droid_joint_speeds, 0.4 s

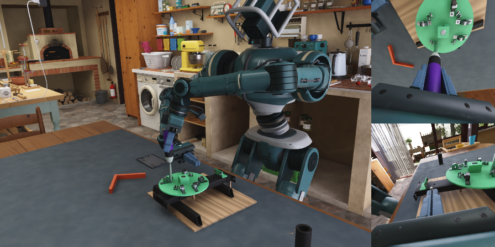R joints 42 55 -83 101 -20 39 -117, 358 -71 94, 1 98 -19, 100 -1 0, 2. L joints 98 16 -101 87 -94 65 -143, 526 -23 219, 28 -21 -94, 61 80 0, 29. Torso joints 401. Base. Camera 1094 800 584, -60 -75 -28, -77 63 -5

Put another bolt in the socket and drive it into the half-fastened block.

[0.00, 0.01, 0.00, 0.01, 0.00, -0.01, 0.00, 1.00, 0.07, 0.01, 0.06, 0.01, 0.07, 0.08, -0.02, 1.00, 0.000, 0.000, 0.000, 0.000]
